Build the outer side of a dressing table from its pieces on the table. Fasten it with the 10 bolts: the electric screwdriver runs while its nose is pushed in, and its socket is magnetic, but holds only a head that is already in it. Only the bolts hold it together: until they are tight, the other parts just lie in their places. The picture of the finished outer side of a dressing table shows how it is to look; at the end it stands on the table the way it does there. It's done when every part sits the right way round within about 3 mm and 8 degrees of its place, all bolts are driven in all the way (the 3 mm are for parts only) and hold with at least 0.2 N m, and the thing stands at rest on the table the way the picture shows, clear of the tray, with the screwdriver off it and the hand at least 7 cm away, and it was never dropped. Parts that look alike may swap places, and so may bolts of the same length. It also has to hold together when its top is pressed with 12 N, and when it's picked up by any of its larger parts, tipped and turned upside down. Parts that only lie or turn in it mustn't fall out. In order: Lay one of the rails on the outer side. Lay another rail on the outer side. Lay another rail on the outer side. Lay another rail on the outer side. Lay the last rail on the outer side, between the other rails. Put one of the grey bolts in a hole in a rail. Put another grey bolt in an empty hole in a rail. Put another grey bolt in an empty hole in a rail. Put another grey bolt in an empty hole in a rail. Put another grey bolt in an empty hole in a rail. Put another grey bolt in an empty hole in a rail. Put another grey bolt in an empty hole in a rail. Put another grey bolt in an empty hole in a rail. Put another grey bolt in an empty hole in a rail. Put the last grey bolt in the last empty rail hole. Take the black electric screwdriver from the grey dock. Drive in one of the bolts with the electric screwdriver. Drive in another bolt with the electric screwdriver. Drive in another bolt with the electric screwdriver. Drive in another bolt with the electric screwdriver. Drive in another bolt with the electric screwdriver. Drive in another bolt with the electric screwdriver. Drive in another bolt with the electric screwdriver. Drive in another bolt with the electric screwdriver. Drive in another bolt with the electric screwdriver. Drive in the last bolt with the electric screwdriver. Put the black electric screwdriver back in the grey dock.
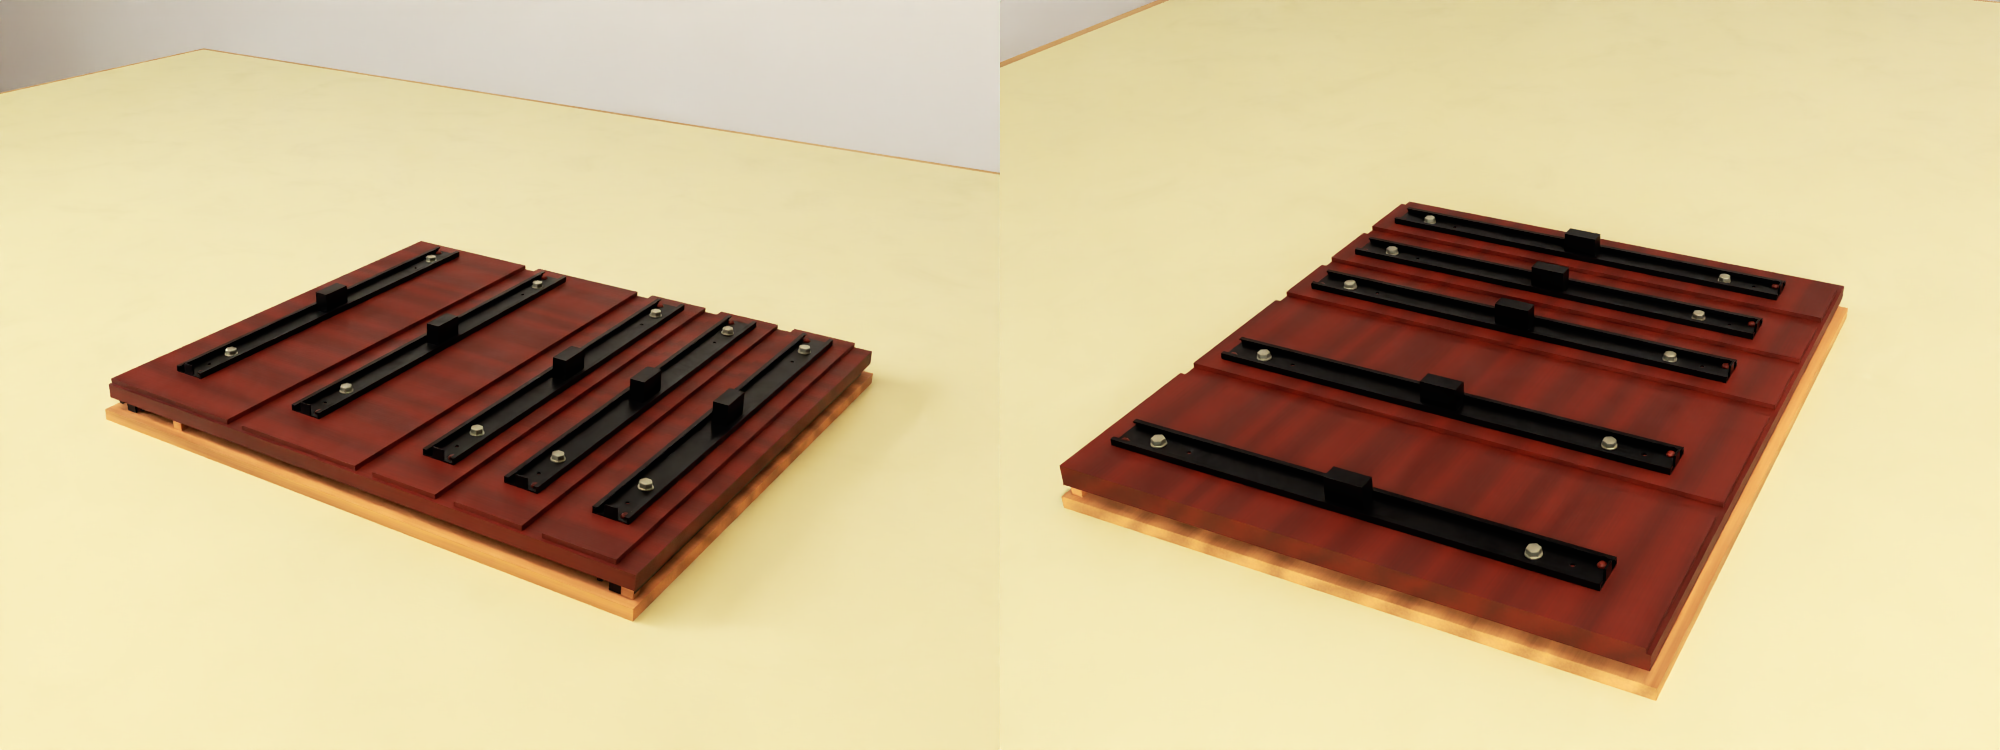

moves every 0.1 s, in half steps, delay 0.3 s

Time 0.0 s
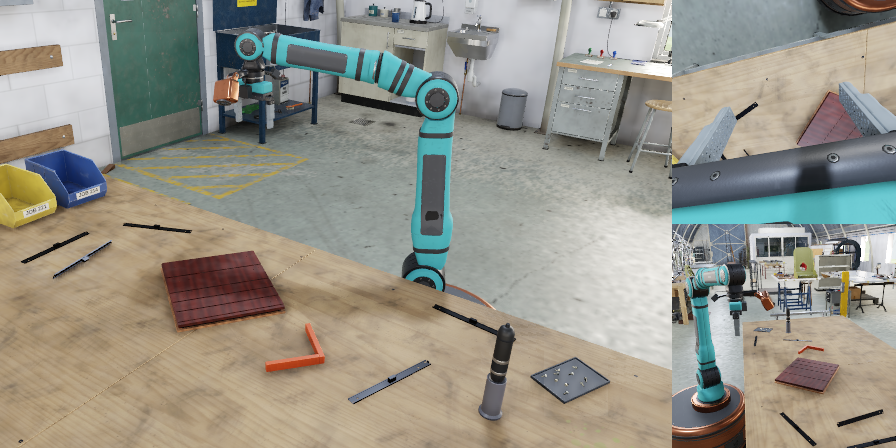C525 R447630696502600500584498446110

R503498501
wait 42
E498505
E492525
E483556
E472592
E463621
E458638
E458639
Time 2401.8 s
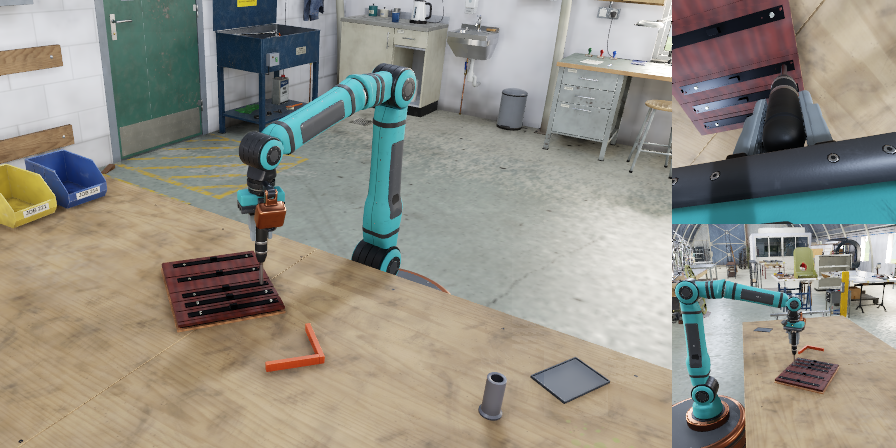C525 R462676597500600500593500537032

hold
hold
hold
hold
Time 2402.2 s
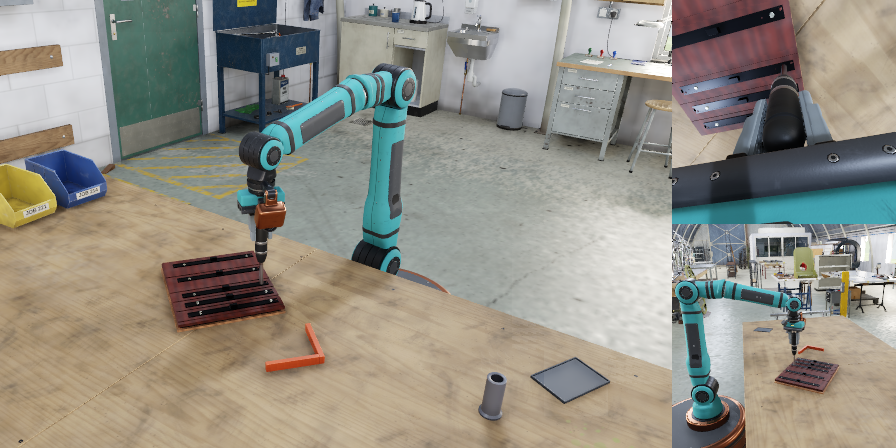C525 R462676597500600500593501537032

hold
hold
hold
hold
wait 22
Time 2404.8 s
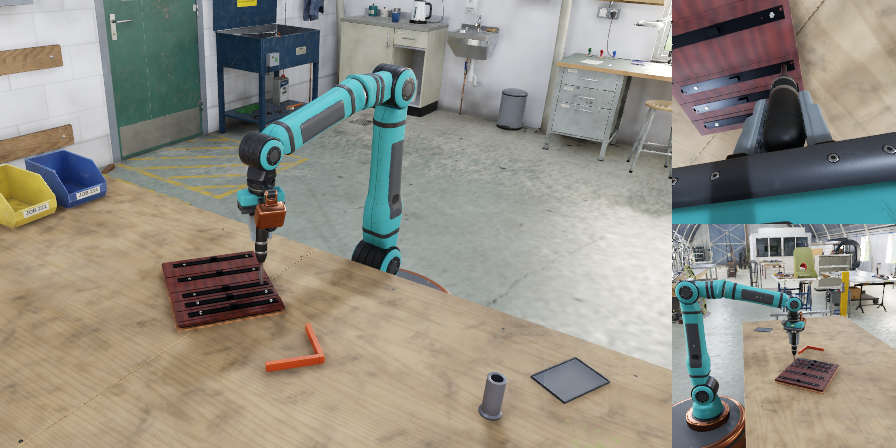C525 R462676597500600500593500537032

hold
hold
hold
hold
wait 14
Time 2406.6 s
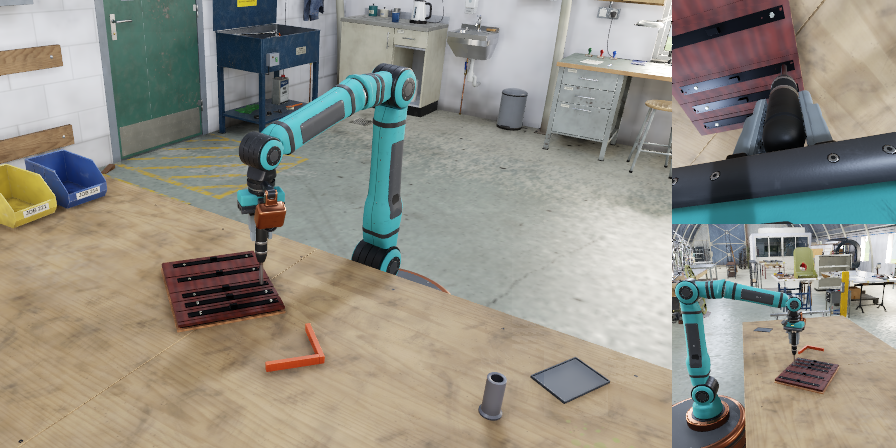C525 R462676597500600500593500537032

hold
hold
hold
hold
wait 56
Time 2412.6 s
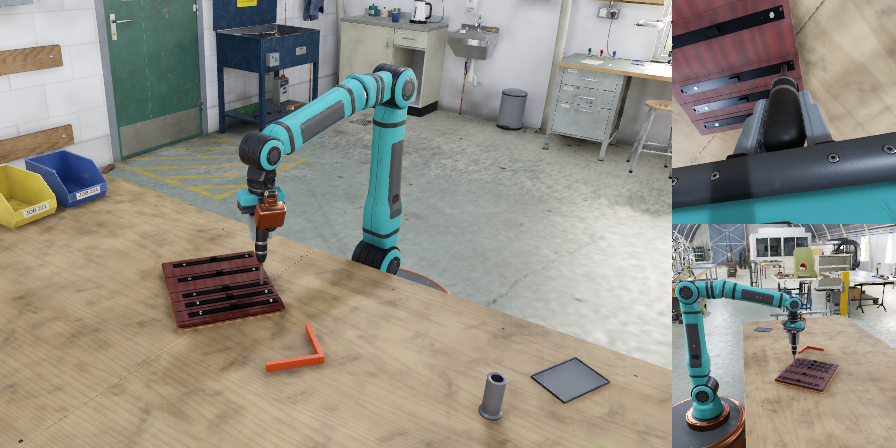C525 R462676597500600500593500537032

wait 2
R500498500
R501474498
R502458484
R507454455
R510464435
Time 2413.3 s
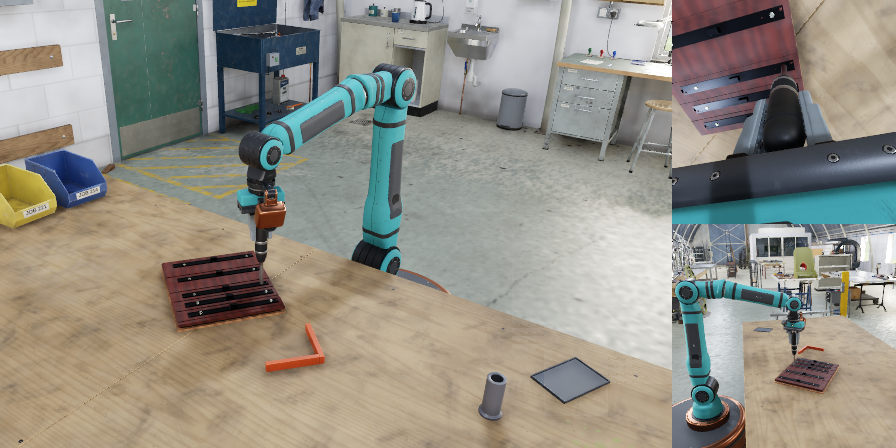C525 R462675597500600500593500537032

R510486437
R508502454
R506508479
R505510493
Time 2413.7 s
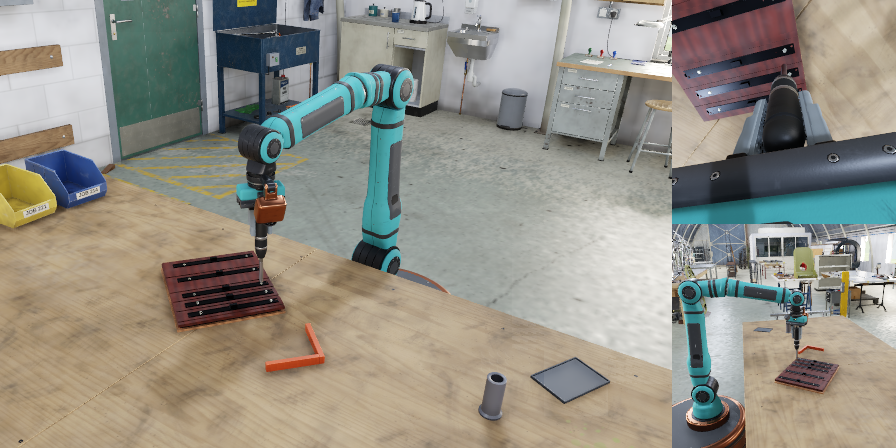C525 R463670591500600500593500537032

R502508501
R501504503
hold
hold
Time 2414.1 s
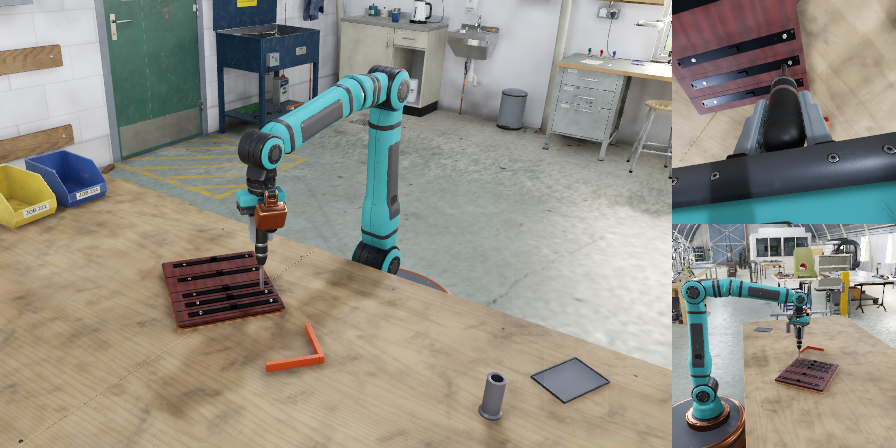C525 R464671585500600500593500537032

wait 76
R509498504
R515500506
R517502507
R512502507
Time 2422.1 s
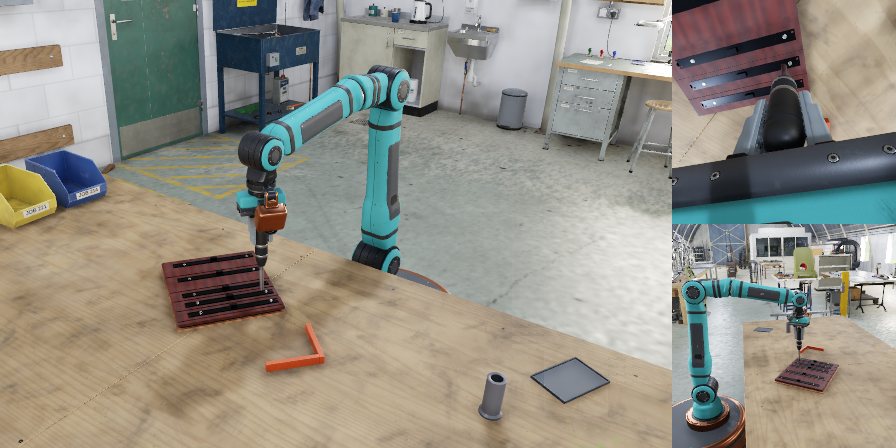C525 R464672585500600500593500537032

R509502506
hold
R503500503
R501500503
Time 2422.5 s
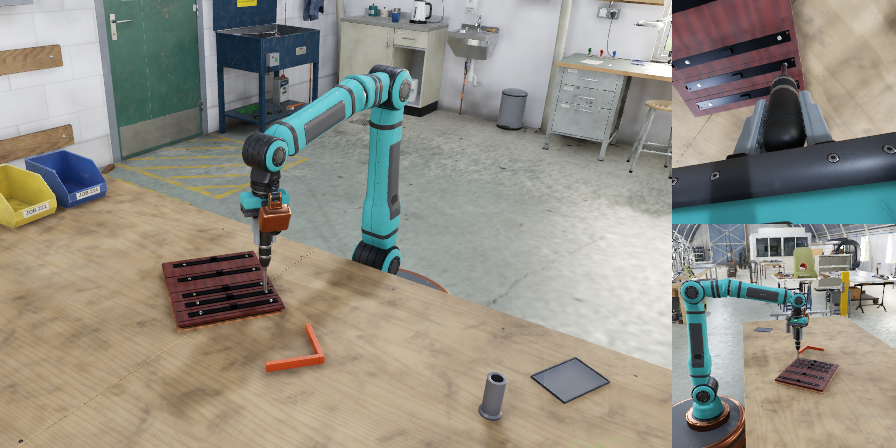C525 R466673586500600500593500537032

R501502503
R501502503
R501504503
R501506503
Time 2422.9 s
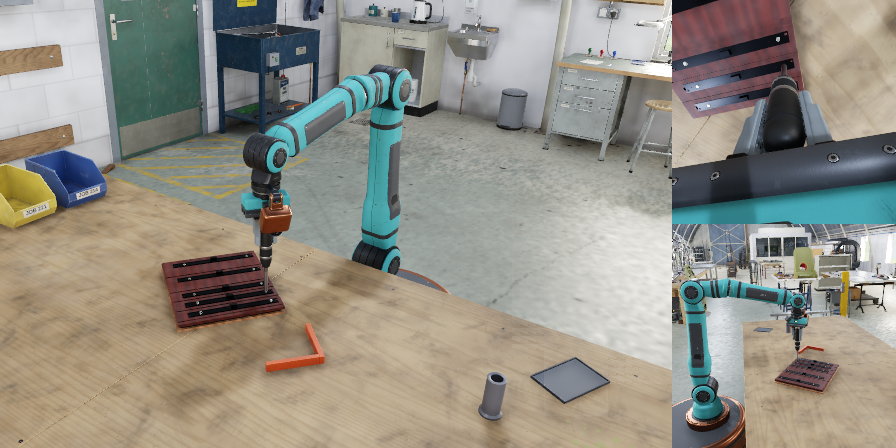C525 R466674586500600500593500537032

R501506503
R501506503
hold
hold
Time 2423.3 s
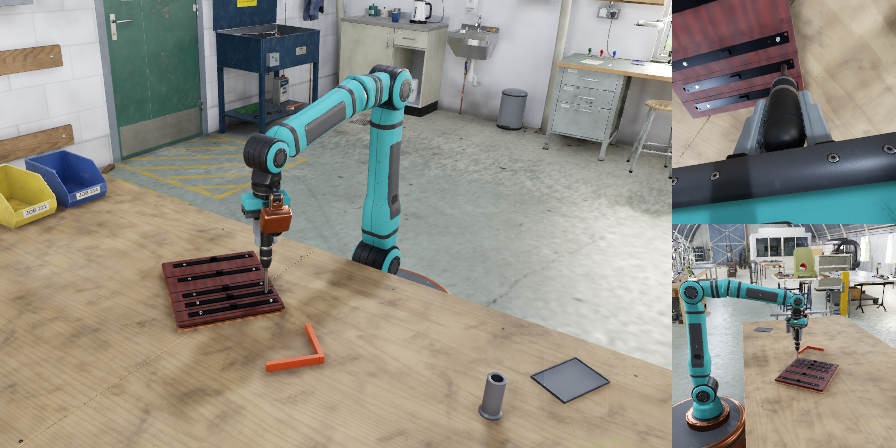C525 R466674586500600499593501537032

R502504501
R502506501
R501510503
R501512503
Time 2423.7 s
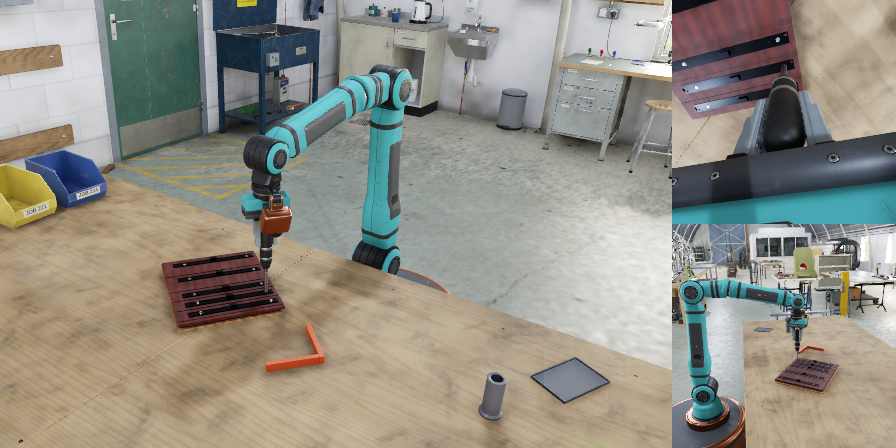C525 R466675586500600499593501537032

R501512503
R501512503
hold
hold
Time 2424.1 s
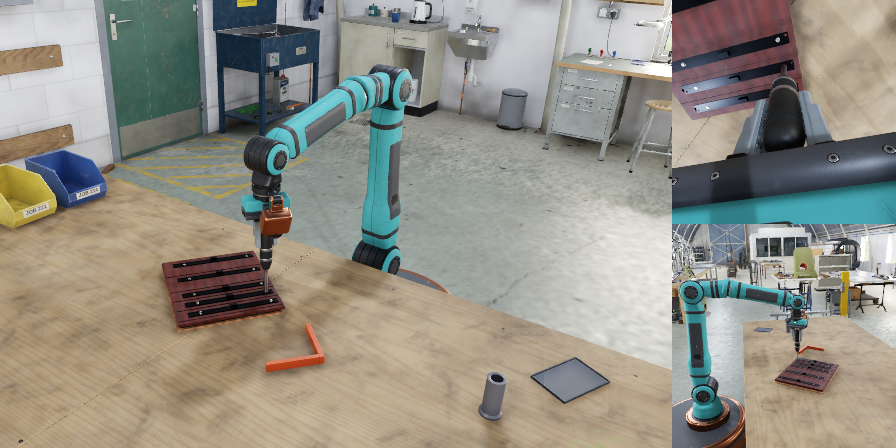C525 R466675587500600499593501537032

hold
hold
hold
hold
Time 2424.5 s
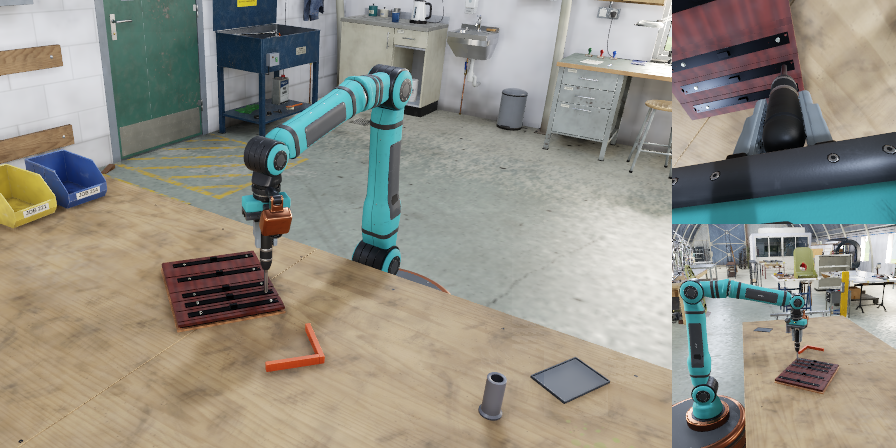C525 R466675587500600499593501537032

hold
hold
hold
hold
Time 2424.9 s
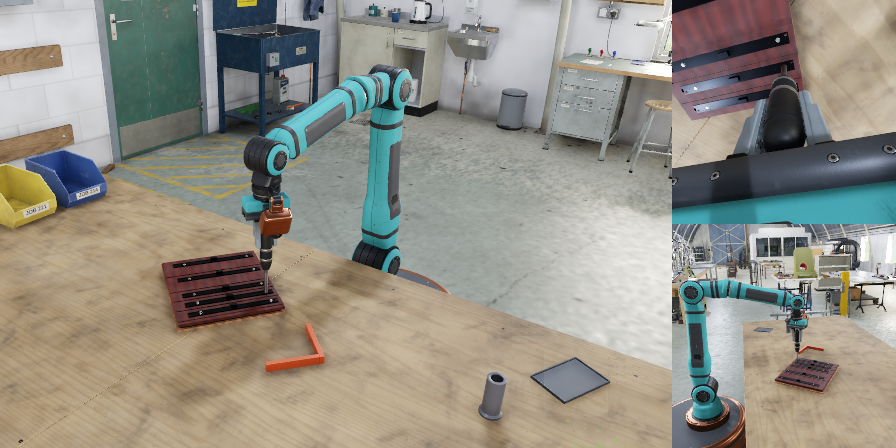C525 R466676587500600499593501537032

hold
hold
hold
hold
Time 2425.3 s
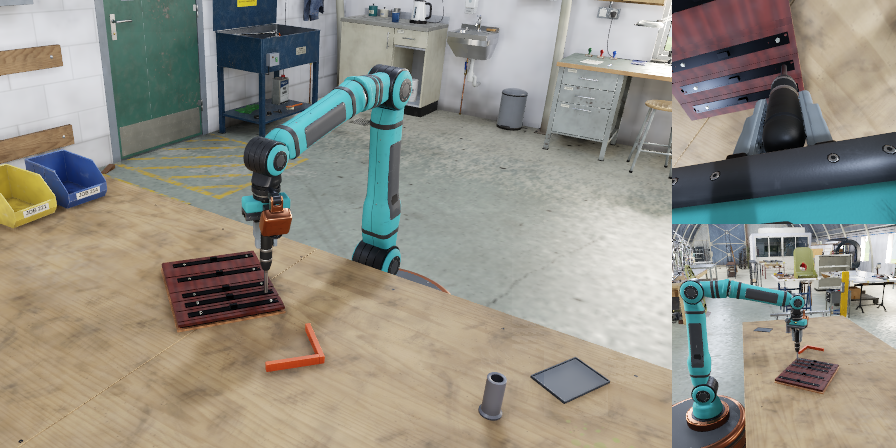C525 R466676587500600499593501537032

hold
hold
hold
hold
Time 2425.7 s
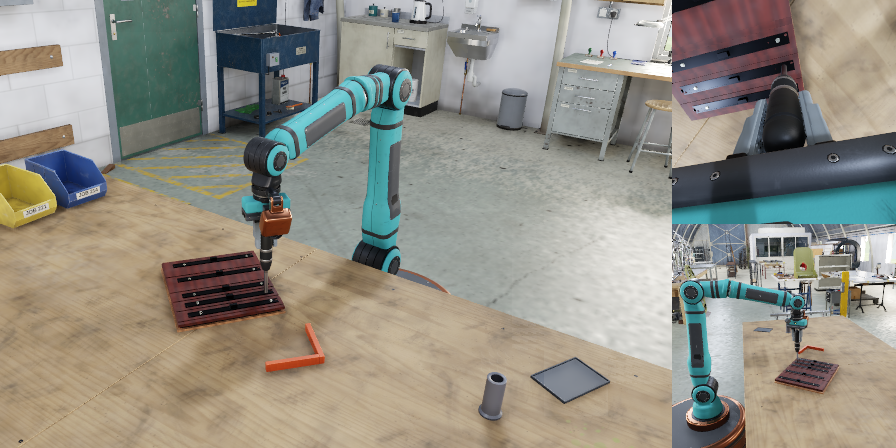C525 R466676587500600499593501537032

hold
R501508503
hold
hold
